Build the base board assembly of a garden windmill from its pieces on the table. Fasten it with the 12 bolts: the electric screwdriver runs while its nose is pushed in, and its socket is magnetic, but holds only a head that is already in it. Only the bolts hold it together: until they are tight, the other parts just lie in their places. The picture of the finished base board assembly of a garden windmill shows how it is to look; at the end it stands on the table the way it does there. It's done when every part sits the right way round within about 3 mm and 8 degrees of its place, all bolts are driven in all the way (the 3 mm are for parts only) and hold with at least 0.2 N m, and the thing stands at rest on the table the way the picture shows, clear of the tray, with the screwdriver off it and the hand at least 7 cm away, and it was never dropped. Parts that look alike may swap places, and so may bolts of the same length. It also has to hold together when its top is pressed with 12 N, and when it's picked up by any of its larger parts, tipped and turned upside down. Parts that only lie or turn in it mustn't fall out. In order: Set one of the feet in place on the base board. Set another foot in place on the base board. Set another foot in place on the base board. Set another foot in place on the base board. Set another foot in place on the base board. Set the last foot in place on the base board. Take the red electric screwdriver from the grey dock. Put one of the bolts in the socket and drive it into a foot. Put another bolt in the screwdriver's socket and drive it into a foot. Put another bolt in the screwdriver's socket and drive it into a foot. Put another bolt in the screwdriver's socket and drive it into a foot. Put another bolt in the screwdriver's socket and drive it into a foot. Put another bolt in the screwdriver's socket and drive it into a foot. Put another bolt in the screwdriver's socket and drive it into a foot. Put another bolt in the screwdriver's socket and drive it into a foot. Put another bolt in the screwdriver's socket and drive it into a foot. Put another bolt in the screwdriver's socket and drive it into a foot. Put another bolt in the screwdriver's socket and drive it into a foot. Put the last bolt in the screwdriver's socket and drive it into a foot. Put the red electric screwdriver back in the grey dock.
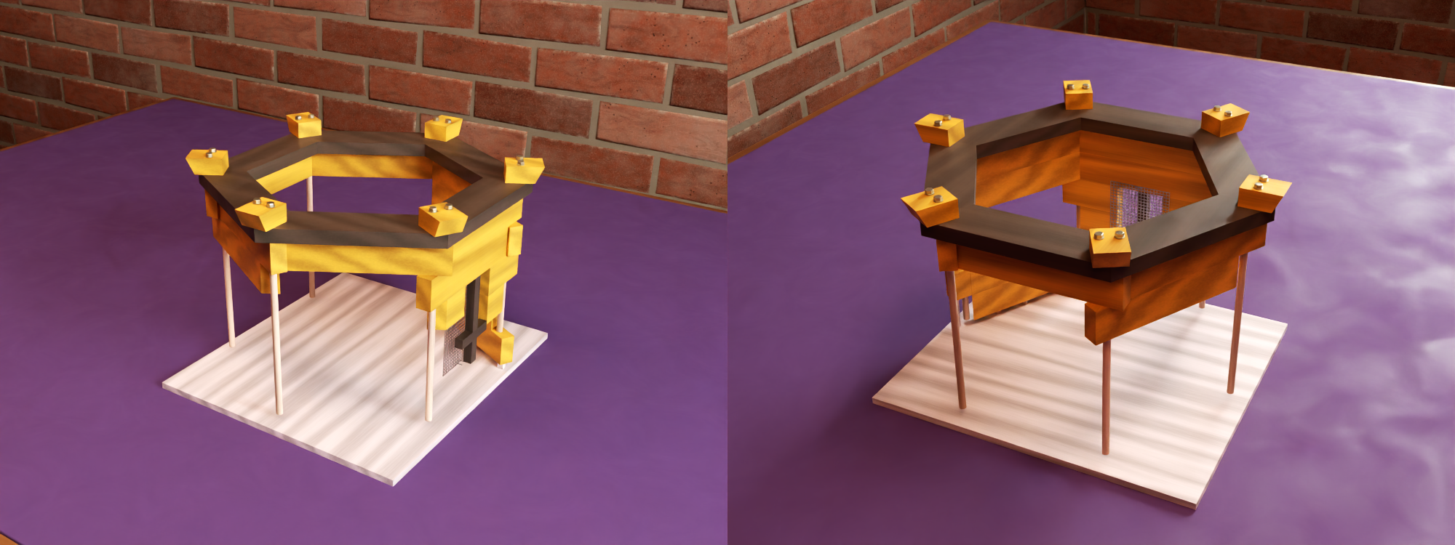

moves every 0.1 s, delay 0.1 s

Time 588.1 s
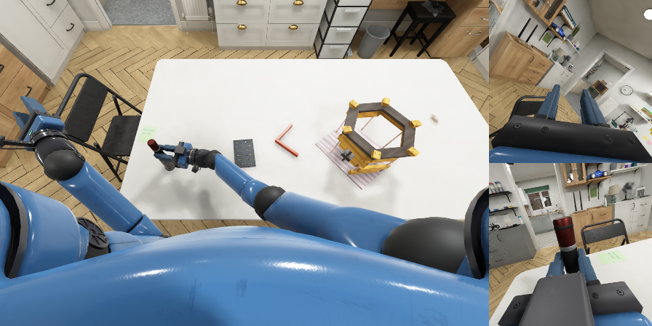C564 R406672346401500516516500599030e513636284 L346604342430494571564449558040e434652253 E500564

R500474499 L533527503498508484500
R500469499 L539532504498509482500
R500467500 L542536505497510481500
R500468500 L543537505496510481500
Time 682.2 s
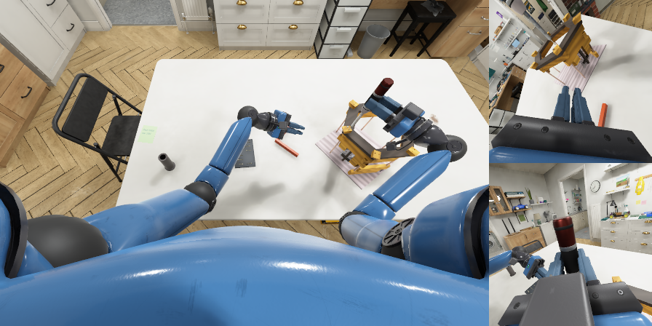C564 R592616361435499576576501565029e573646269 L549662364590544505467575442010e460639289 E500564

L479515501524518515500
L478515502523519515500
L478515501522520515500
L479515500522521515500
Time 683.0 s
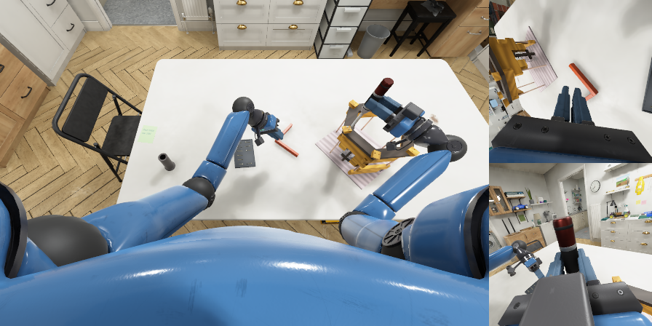C564 R592616361435500576576501565029e573646269 L530675365563577500426560530010e460638292 E500564

L476514501515525516500
L476514501513526517500
L475515501512527517500
L475515501510527517500
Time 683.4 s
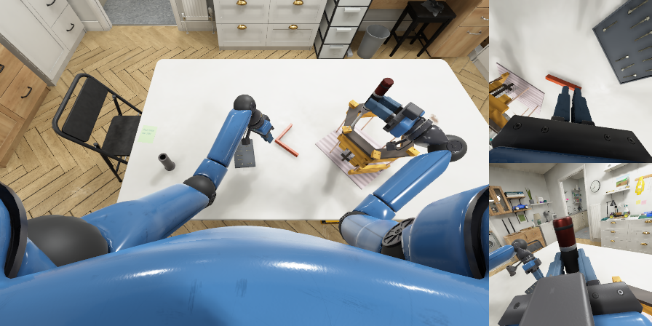C564 R592616361435500576576501565029e573646269 L519682365543590500434531568010e461637293 E500564

L474515501508527517500
L474514501506527517500
L475514501505527517500
L479515501503523514500
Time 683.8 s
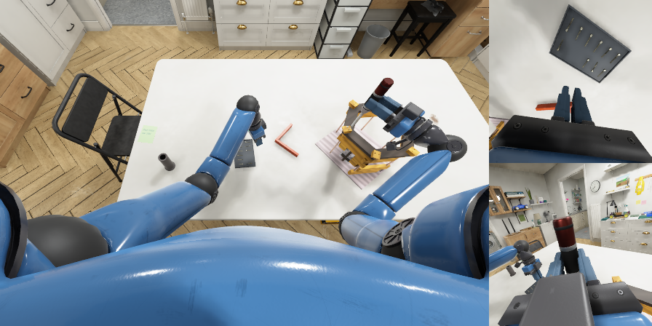C564 R592616361435500576576501565029e573646269 L508688366518598499464508593010e462635294 E500564

L483515501501517511500
L489512501501511507500
L495508500501506504500
L498504499
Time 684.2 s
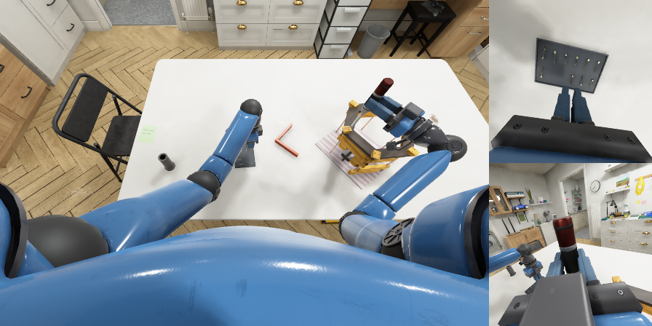C564 R592616361435500576576501565029e573646269 L500695366501600499490501599010e464634295 E500564

L500501499
hold
hold
hold
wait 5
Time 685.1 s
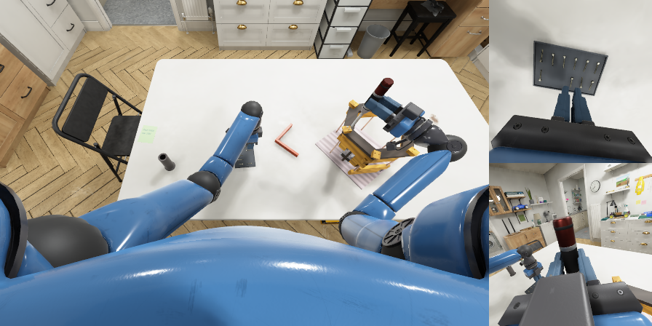C564 R592616361435500576576501565029e573646269 L500696366500600499491501600010e464634295 E500564

hold
hold
hold
hold
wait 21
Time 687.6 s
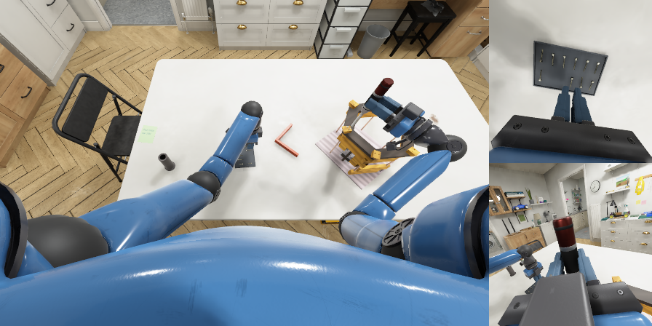C564 R592616361435500576576501565029e573646269 L500696366500600499491501600010e464634295 E500564

hold
hold
hold
hold
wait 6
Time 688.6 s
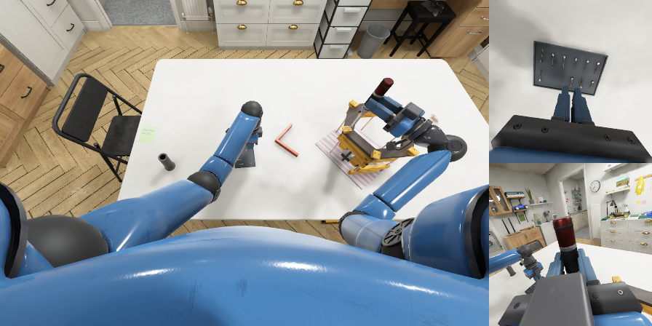C564 R592616361435500576576501565029e573646269 L500696366500600499491501600010e464634295 E500564

hold
hold
hold
hold
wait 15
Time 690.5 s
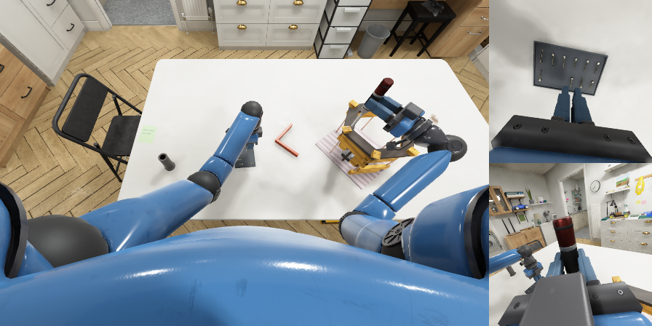C564 R592616361435500576576501565029e573646269 L500696366500600499491501600010e464634295 E500564

R499500500 L500500500
R500501500 L500503500
R500501500 L499508500
R500501500 L499513499
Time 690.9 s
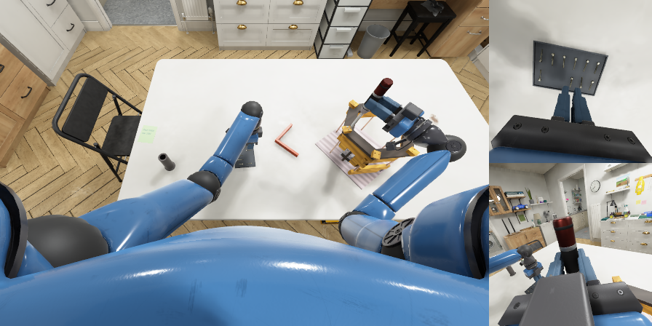C564 R591616361435500576576501565029e573646269 L500696366500600499491501600010e464634295 E500564

L499516500
R499500500 L499513500
R499500500 L499508500
L500505499
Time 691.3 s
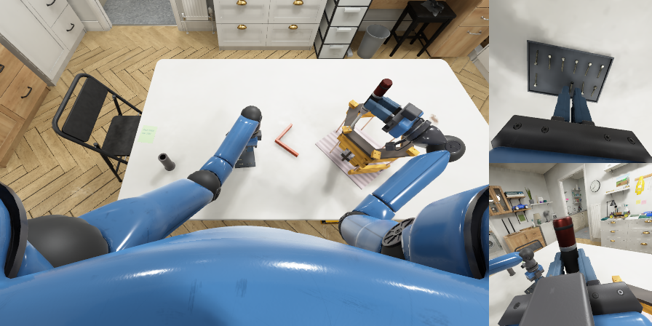C564 R592617362435500576576501565029e573646269 L500702366500600499491501600010e464634295 E500564

R500500500 L500504499
R500501500 L500503500
L500502500
R500500499 L500502500
